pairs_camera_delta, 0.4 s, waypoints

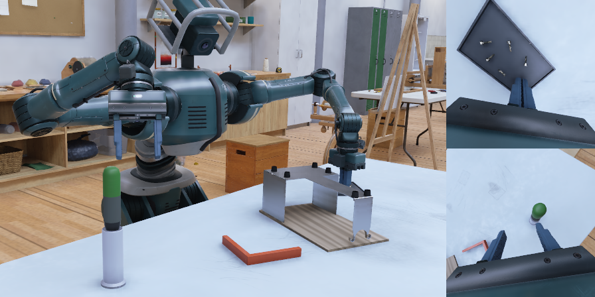R -163 7 1039, 7 96 -29, -98 1 -18, 62. L 378 127 1683, -2 98 20, 57 18 -80, 2. Base. Camera 465, 2 -98 -20

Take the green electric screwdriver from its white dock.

R: position x=-45 y=+43 z=-28 rotation rx=+0.4 ry=+0.5 rz=+0.3 | L: position x=+0 y=+0 z=+0 rotation rx=+0.0 ry=+0.0 rz=+0.1 grip=-1 | base forward=+0 left=+0 turn_left=+0.0
